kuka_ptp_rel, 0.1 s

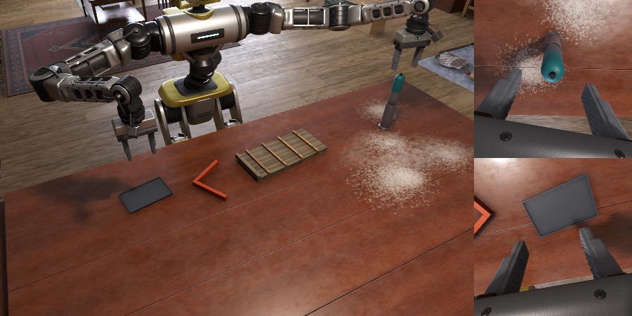R joints 58 74 -52 121 86 -100 44, 359 -321 183, 0 1 -100, 0 -100 -1, 60. L joints 78 72 -48 56 68 -113 -33, 395 621 270, 0 0 -100, -18 -98 0, 70. Torso joints 389. Base. Camera 1241 -427 880, -69 32 -65, 43 90 -1

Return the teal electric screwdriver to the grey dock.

END
